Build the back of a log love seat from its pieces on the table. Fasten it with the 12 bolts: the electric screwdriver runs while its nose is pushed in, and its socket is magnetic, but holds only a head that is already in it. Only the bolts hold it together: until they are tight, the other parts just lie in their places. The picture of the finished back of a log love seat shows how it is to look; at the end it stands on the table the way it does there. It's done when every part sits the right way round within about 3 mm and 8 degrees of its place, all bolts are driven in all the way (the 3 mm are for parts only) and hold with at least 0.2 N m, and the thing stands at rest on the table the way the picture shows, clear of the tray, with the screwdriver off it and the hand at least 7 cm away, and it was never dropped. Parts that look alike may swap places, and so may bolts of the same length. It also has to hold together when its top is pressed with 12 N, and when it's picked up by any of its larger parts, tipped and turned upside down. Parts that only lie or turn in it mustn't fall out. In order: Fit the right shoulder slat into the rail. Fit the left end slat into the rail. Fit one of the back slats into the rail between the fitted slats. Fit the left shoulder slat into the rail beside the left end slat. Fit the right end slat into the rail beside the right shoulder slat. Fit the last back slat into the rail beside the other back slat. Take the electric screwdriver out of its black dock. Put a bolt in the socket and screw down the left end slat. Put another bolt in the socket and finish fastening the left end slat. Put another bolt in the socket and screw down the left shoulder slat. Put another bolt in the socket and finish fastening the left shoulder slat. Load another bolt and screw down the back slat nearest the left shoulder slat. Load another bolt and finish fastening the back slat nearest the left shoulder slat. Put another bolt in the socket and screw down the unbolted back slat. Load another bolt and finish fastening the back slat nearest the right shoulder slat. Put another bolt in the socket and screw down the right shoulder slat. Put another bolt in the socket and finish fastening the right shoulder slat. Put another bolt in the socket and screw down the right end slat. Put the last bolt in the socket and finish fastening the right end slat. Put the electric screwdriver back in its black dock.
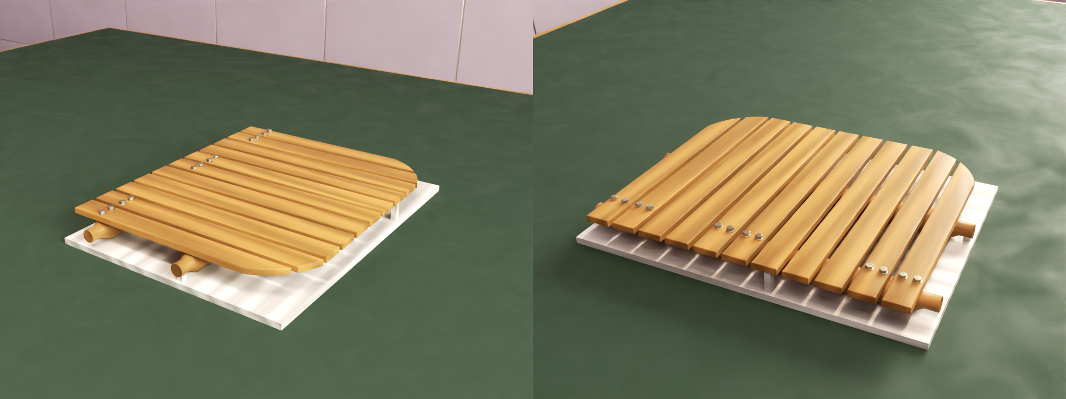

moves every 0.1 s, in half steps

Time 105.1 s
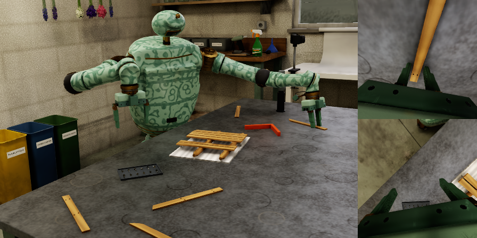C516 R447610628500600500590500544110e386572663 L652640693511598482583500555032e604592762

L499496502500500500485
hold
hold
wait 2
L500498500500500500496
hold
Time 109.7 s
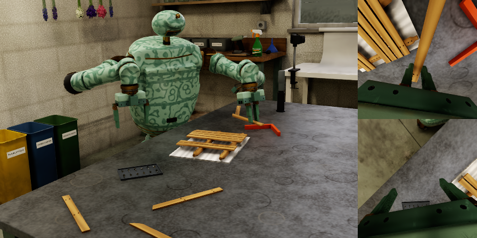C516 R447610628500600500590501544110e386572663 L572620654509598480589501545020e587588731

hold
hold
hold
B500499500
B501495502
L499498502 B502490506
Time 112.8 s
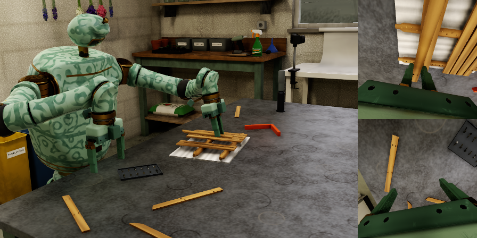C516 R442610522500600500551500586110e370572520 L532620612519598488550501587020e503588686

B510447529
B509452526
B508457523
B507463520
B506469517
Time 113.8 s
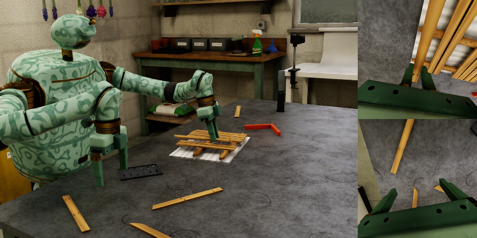C516 R448610502500600500541500591110e378572489 L527620602520598490540501592020e489588671

hold
hold
hold
hold
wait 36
L499500502
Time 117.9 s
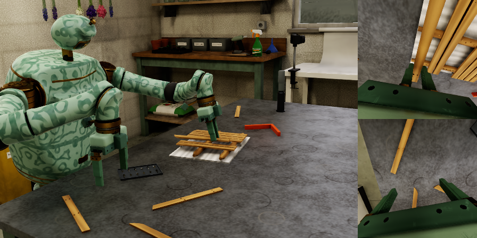C516 R448610502500600500541501591110e378572489 L527620602520598490540501592020e489588671

L499506502
L502516501
L505532503
L504542505499502497500
L502540504
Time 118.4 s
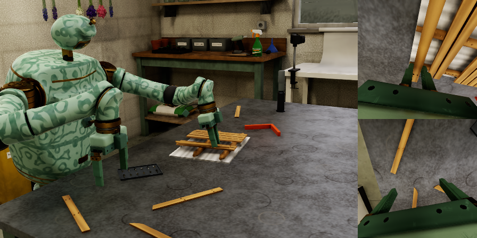C516 R448610502500600500541500591110e378572489 L528628603521597490541501591020e488592671

L501532503
L501524503
L500516500
L500510500
L497504501
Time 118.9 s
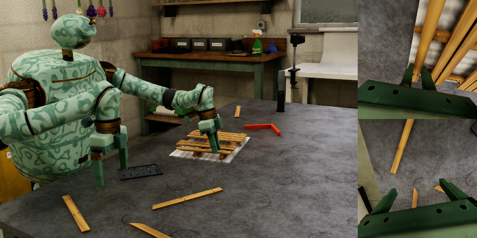C516 R448610502500600500541501591110e378572489 L528633603521597490541501591020e486596672

hold
L497500501
hold
hold
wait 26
L497498501500500500514
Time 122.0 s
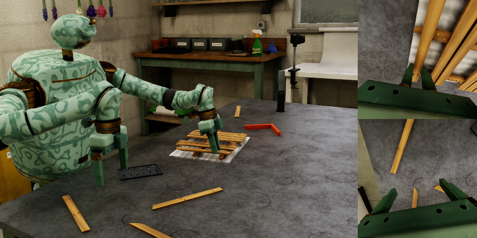C516 R448610502500600500541500591110e378572489 L528633603521597490541501591026e486596672

hold
L500498500500500500493
hold
hold
hold
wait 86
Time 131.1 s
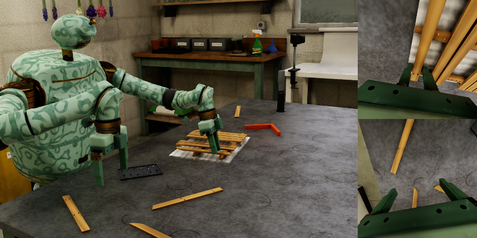C516 R448610502500600500541501591110e378572489 L528633603521597490541501591027e486596672

R499498502500500500479
R492502498500506500500 L499492502
R483508497500512500473 L499482502
R465520492500528500500 L498460508
R445530487500544500479 L495440518
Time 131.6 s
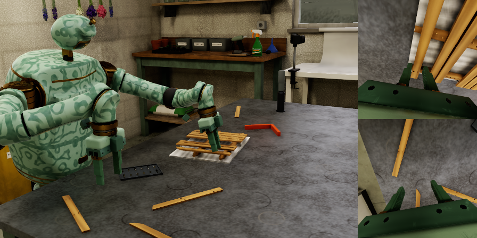C516 R444613501500600500550501587068e374572489 L528629603521597490541501591027e487594672

R428538480500556500500 L488434537502500504500
R419542477500562500497 L481442558503500506500
R428538480500558500500 L478458579504500509500
R443530484500546500500 L475468596505500512500
R464518491500528500500 L470476605507500516500
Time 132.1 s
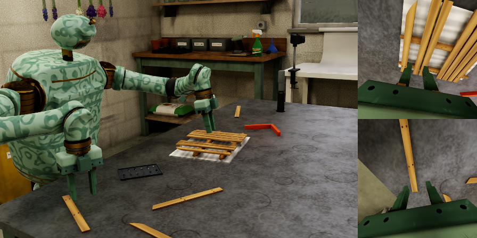C516 R427622496500600500585500553044e355572489 L524616619516598492541501591027e489585687

R482508495500514500500 L467476608507500516500
R495502497 L468474606506500515500
L469474607506500513500
L472476599506500513500
L471480587506500513500
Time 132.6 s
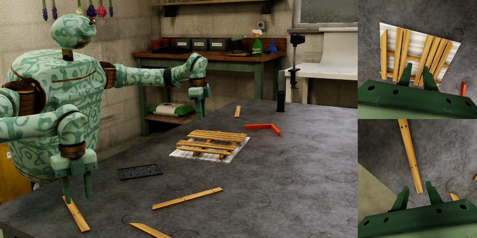C516 R425624495500600500588500547044e352571489 L516610646505600497541501591027e484577710

L479486566506500510500
L486492545503500506500
L493498524
L497498510501500503500
hold
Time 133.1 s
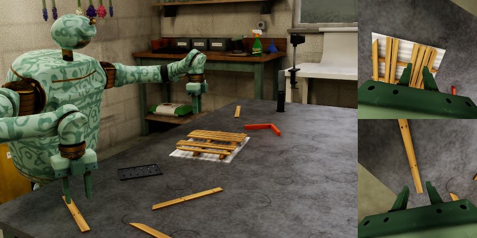C516 R425624495500600500588500548044e352571489 L513608656500600499541501591027e480574717

hold
hold
hold
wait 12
R497500501500500500496
R497504501
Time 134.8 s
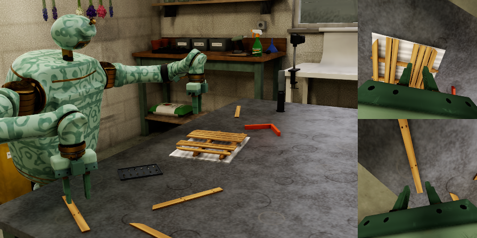C516 R424624495500600500588500548040e352571489 L513608656500600499541501591027e480574717

R496512502500500500496
R496528502
R495544502500502500497
R494550503
R495550504
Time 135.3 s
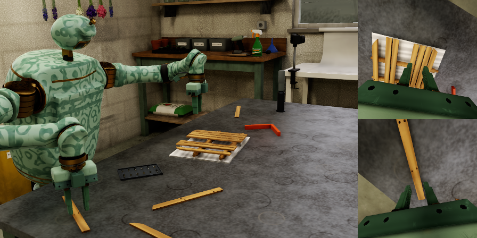C516 R423633496499600500588501547033e352573489 L513608656500600499541501591027e480574717

R495542504
R496534502
R497522501
R497514501
R500506500
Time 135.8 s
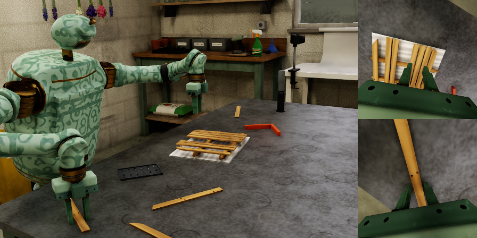C516 R423640496500600500588501547033e351575489 L513608656500600499541501591027e480574717

hold
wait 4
R500500500
R500498500500502500485
hold
R498498499500500500495
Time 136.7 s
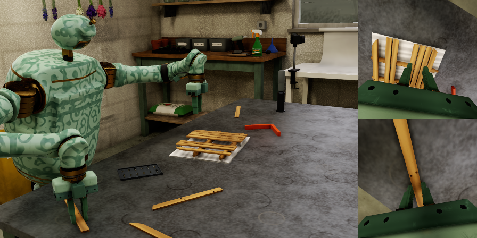C516 R423640496499600500589501546021e352575489 L513608656500600499541501591027e480574717

hold
hold
hold
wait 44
L498500499500500500504
R499492502 L497500498499496502500
